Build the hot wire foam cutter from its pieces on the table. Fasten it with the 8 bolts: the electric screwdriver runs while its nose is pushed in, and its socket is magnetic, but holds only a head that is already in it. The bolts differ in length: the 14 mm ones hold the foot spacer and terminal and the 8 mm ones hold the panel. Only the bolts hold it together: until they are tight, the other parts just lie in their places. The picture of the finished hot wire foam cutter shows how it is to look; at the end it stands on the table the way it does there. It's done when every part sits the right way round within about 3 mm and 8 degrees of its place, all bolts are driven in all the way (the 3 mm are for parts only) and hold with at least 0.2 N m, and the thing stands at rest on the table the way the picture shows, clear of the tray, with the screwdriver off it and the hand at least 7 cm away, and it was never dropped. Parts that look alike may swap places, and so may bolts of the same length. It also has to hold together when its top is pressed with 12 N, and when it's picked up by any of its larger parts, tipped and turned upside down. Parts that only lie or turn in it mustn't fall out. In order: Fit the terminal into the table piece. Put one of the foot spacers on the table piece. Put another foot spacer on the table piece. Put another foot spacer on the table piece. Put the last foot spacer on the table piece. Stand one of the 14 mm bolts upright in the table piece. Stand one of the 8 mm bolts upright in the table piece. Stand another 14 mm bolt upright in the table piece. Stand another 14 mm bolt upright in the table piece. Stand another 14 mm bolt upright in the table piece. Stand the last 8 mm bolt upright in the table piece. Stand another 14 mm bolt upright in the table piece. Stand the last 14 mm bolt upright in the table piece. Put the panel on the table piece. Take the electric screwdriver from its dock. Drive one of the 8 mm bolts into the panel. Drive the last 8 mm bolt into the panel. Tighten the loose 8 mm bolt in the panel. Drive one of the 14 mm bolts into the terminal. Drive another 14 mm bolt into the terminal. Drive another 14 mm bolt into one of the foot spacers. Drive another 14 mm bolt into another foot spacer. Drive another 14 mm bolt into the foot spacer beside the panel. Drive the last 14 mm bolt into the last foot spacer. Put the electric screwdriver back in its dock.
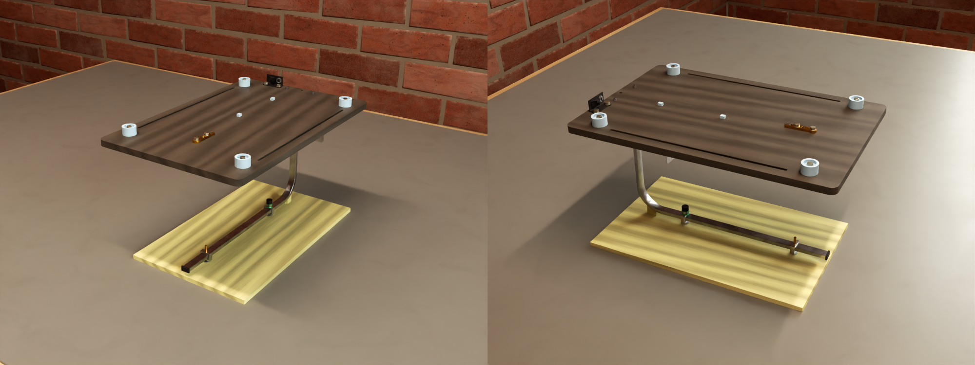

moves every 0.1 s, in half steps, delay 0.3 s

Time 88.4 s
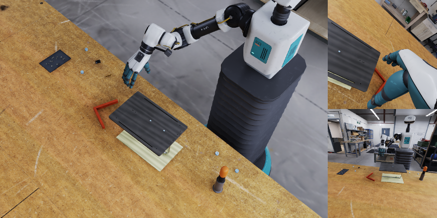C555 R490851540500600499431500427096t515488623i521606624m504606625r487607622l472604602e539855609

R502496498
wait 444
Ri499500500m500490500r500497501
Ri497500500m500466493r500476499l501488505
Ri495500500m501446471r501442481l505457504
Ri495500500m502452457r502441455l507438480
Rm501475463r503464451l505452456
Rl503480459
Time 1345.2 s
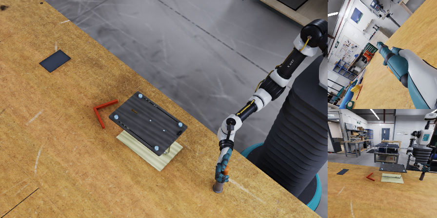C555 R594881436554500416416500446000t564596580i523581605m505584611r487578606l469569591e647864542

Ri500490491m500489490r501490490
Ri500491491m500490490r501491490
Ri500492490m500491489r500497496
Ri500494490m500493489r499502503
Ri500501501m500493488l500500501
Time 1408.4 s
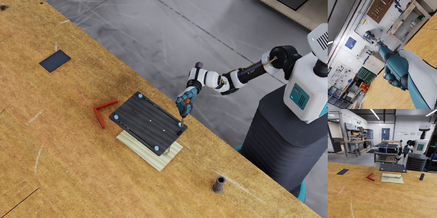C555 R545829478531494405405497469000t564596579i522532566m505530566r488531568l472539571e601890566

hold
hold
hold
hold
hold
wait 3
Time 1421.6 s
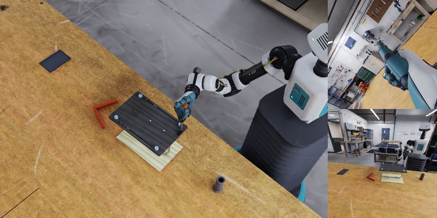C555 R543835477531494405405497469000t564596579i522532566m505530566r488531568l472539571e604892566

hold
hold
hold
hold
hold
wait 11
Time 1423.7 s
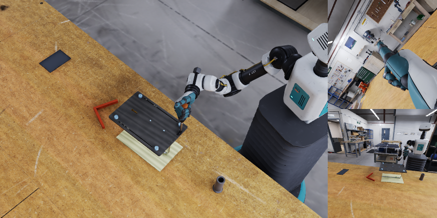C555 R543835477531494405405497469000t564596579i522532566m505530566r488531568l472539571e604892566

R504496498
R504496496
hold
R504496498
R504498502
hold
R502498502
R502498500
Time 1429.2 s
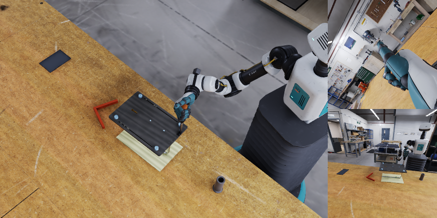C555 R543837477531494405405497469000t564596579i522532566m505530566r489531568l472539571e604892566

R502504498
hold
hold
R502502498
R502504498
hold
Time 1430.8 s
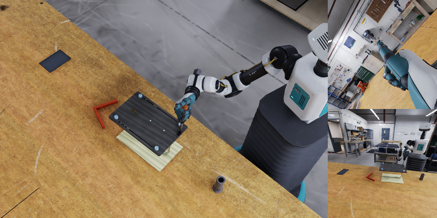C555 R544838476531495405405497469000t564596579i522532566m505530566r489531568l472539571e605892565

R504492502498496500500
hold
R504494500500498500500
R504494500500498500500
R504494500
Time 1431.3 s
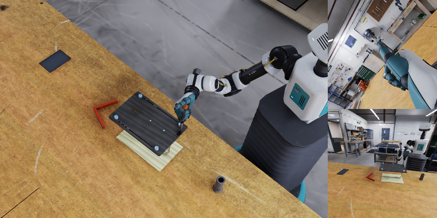C555 R544837477533495406406497467000t564596579i522532566m505530566r489531568l472539571e604892567

hold
hold
hold
R504494500
hold
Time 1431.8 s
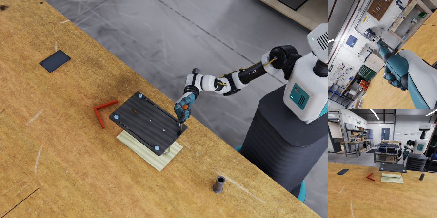C555 R544837477534494406406497466000t564596579i522532566m505530566r489531568l472539571e604891567

R502492500
R504492500
R504492500
R504492500
hold
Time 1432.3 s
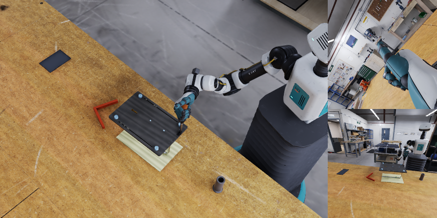C555 R544837477534494406406498466000t564596579i522532566m505530566r488531568l472539571e604891567

hold
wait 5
R504494500
R504490500
R504486500
R502482500
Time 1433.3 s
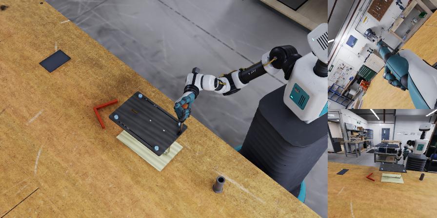C555 R544836477534494406406497466000t564596579i522532566m505530566r489531568l472539571e603891567

R502482500
hold
R504492500
hold
hold
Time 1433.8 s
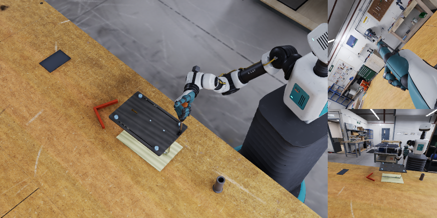C555 R544834477534494406406497466000t564596579i522532566m505530566r489531568l472539571e602890567

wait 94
R490488499500504502500
R466476502500510502500
R440470506498518502500
R419474511496522500500
R407480512496526500500
R401482512496526500500
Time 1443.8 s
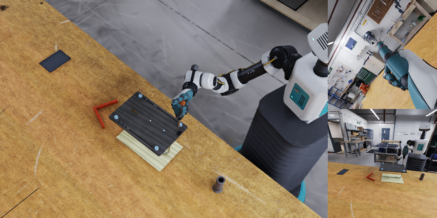C555 R539831478530493405405497470000t564596579i522532566m505530566r489531568l472539571e600889566

R401488512498526500500
R401492511500526500500
R401496511500526500500
R403498510500526500500
R405502510502524500500
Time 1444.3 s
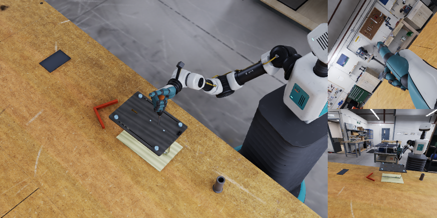C555 R513828481509490401400496491000t564596579i522532566m505530566r489531568l472539571e593884558

R405504510504524500500
R402506508504524500500
R402508508504522498500
R416508507506518497500
R436510507506514497500
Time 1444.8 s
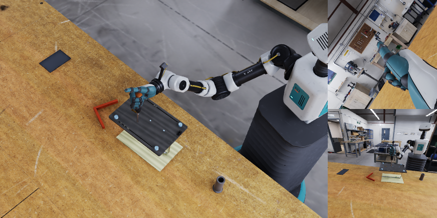C555 R487829484489491401401496511000t564596579i522532566m505530565r489531568l472539571e586876549

R458512502504510500500
R474512501502508500500
R486510501
R496510500
R500504502502502498500
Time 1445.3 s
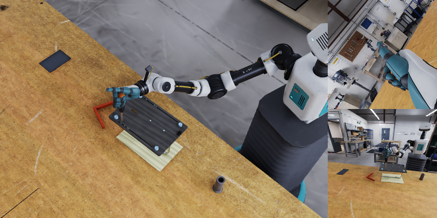C555 R469833485478493403403496522000t564596579i522532566m505530565r489531568l472539571e579865542

R504500500
hold
R504494498502500500500
R504494500
hold
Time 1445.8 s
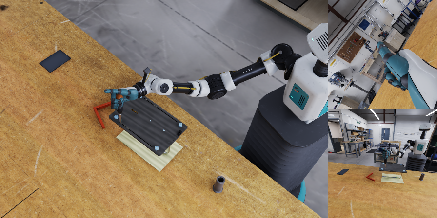C555 R467835486476494403403497524000t564596579i522532566m505530565r489531568l472539571e579864541

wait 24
R506496497
R508500495
R508506495
R506508497
R506506497
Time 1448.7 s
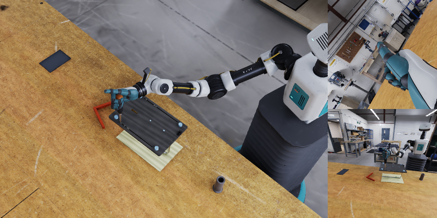C555 R467835486476494403403497524000t564596579i522532566m505530565r489531568l472539571e579864541

R504506498
R504510498
R502510498
hold
R502508496
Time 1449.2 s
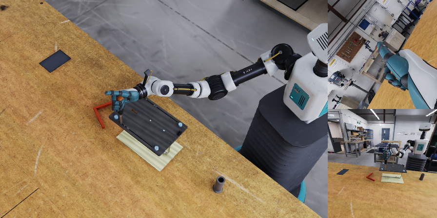C555 R468837485476494403403497524000t564596579i522532566m505530565r489531568l472539571e580865541

hold
hold
R504508498
hold
hold
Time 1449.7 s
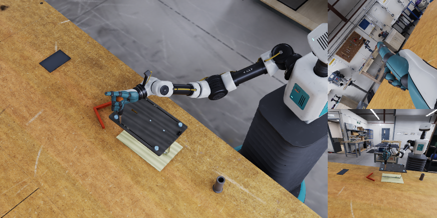C555 R467838485476495403403496524000t564596579i522532566m505530565r489531568l472539571e579864541

R504508500
hold
hold
hold
hold
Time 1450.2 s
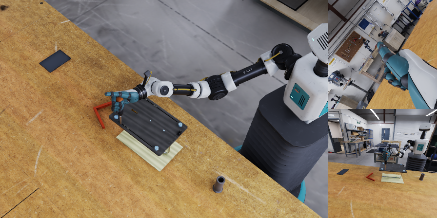C555 R467838484476495403403497524000t564596579i522532566m505530565r489531568l472539571e579864541

hold
hold
R504504500
R504500502
R504496504
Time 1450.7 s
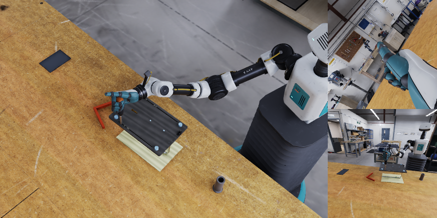C555 R467838484476495403403497524000t564596579i522532566m505530565r489531568l472539571e579864541

R504490504
R504484502
R504476502
R506470501
hold
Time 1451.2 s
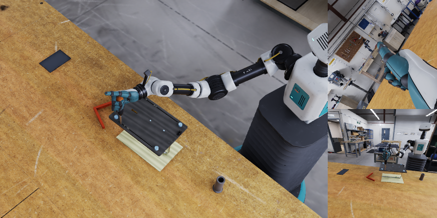C555 R467838485476495403403497524000t564596579i522532566m505530565r489531568l472539571e579864541

R506488499
hold
hold
hold
hold
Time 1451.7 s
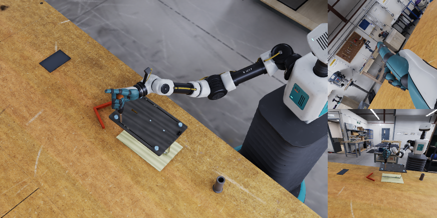C555 R468834485476494403403497524000t564596579i522532566m505530565r489531568l472539571e579864541

hold
hold
hold
hold
hold
hold
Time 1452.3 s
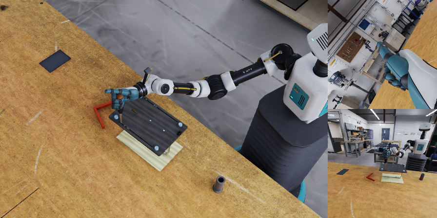C555 R468834485476494403403497524000t564596579i522532566m505530565r489531568l472539571e579864541

hold
hold
hold
hold
hold
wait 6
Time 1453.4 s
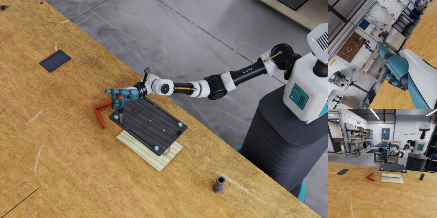C555 R468834485476494403403497524000t564596579i522532566m505530565r489531568l472539571e579864541

hold
hold
hold
hold
hold
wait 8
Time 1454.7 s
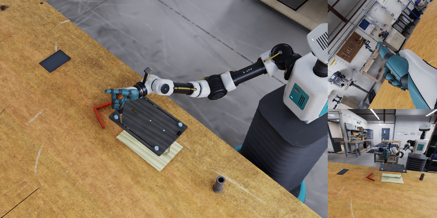C555 R468834485476494403403497524000t564596579i522532566m505530565r489531568l472539571e579864541

hold
hold
hold
hold
hold
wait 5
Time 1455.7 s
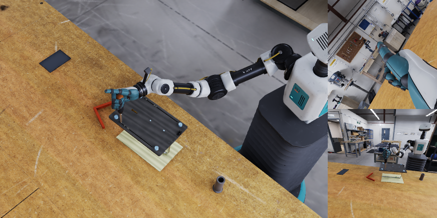C555 R468834485476494403403497524000t564596579i522532566m505530565r489531568l472539571e579864541

hold
hold
hold
hold
hold
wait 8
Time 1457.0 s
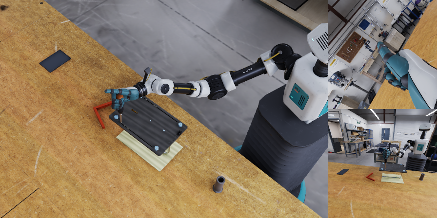C555 R468834485476494403403497524000t564596579i522532566m505530565r489531568l472539571e579864541

hold
hold
hold
hold
hold
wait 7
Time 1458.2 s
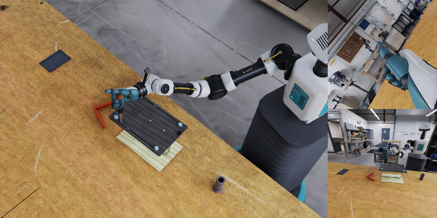C555 R468834485476494403403497524000t564596579i522532566m505530565r489531568l472539571e579864541

hold
hold
hold
hold
hold
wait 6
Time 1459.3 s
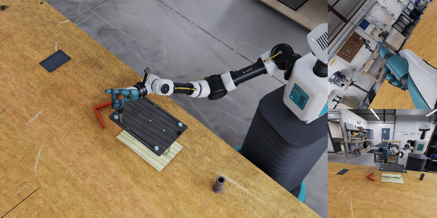C555 R468834485476494403403497524000t564596579i522532566m505530565r489531568l472539571e579864541

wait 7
R510492499
R524482495500496500500
R545474491500492500500
R569468487498486502500
R589470485498482502500
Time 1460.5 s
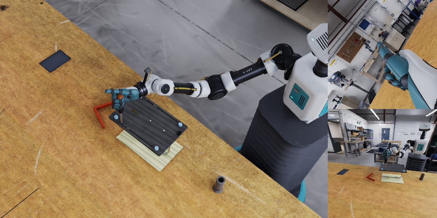C555 R468834485476494403403498524000t564596579i522532566m505530565r489531568l472539571e579864541

R599472484498480500500
R603476483498478500500
R603480481498476500500t496502500
R602484479500476502500t494503499
R602486479502476502500
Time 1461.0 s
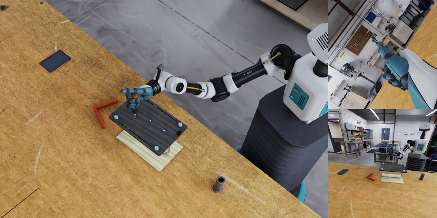C555 R488828482489492401401498512000t564596579i522532566m505530565r489531568l472539571e584873545

R602488479502476502500
R600492479502476500500t498501500
R599498482502476500500
R601502483502476500500
R597506484504476502500
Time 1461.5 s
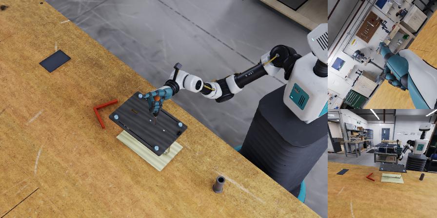C555 R513825477508491401400497493000t559599579i522532566m505530565r489531568l472539571e591882550

R581510485504480502500t501499500
R559512488502486502500t504498501
R539510492502490502500t506497501
R527508493
R516508496
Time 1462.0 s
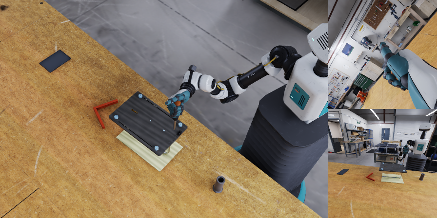C555 R535827473524493403403498476000t558599579i522532566m505530565r489531568l472539571e598888554

R508508497
hold
hold
hold
hold
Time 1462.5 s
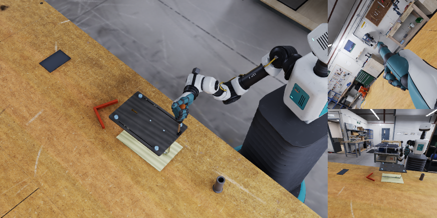C555 R540831472528493404404497472000t564596580i522532566m505530565r489531568l472539571e602891555

hold
hold
hold
hold
hold
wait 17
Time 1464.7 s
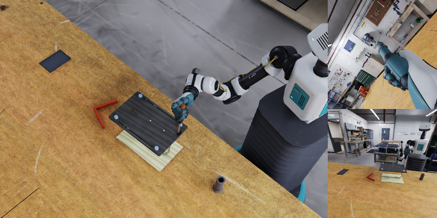C555 R540831472528493404404497472000t564596580i522532566m505530565r489531568l472539571e602891555

hold
hold
hold
hold
hold
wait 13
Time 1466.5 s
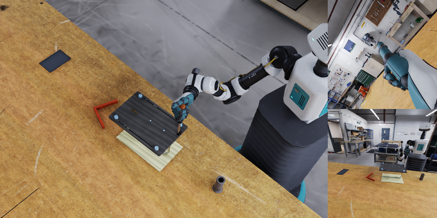C555 R540831472528493404404497472000t564596580i522532566m505530565r489531568l472539571e602891555

hold
hold
hold
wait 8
R500498500
R500504502
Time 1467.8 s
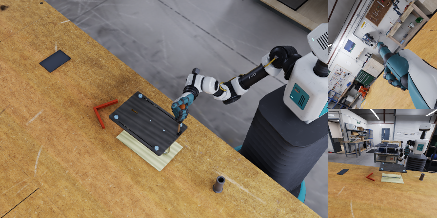C555 R540831472528493404404497472000t564596580i522532566m505530565r489531568l472539571e602891555

R500508502
R502510500
R504508500
R506506499
R504502500
R504500500
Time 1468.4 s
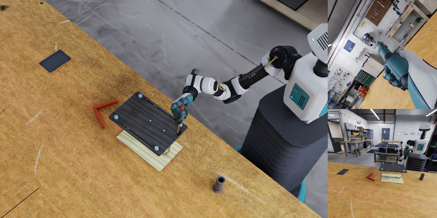C555 R539833473528493404404497472000t564596580i522532566m505530565r489531568l472539571e602892556

hold
hold
hold
hold
hold
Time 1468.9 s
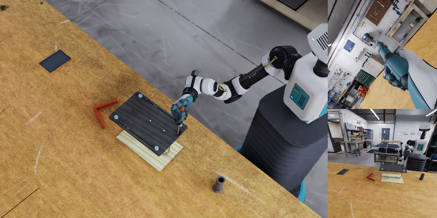C555 R539834473528493404404497472000t564596580i522532566m505530565r489531568l472539571e603892557

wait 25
R502496500
hold
R502498498
hold
R504498498
R504498500
hold
hold
R504498500
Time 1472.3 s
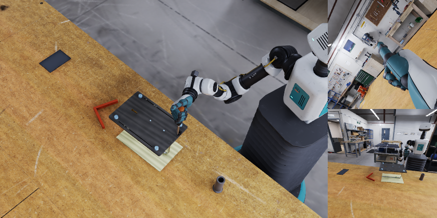C555 R539835472528493404404497472000t564596580i522532566m505530565r489531568l472539571e603892557

hold
hold
R502496500
R502498498
hold
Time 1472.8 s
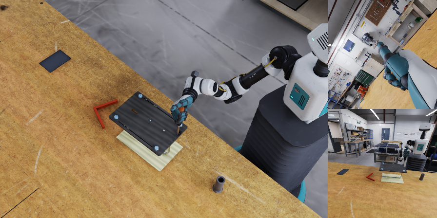C555 R539836473528493404404497472000t564596580i522532566m505530565r489531568l472539571e604893557

R504498500
R504498500
R504498500
R504498500
hold
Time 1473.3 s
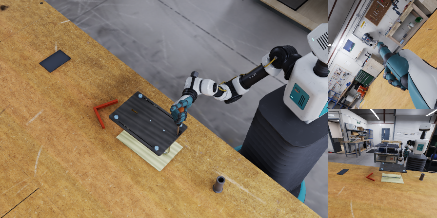C555 R539836473528493404404497472000t564596580i522532566m505530565r489531568l472539571e604893557

R504496500
hold
hold
hold
hold
hold
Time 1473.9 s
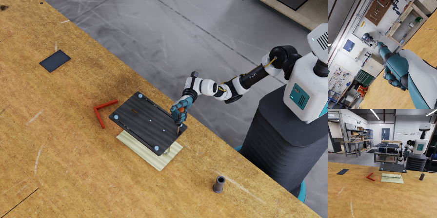C555 R539836473528493404404497472000t564596580i522532566m505530565r489531568l472539571e604893557

hold
hold
hold
hold
hold
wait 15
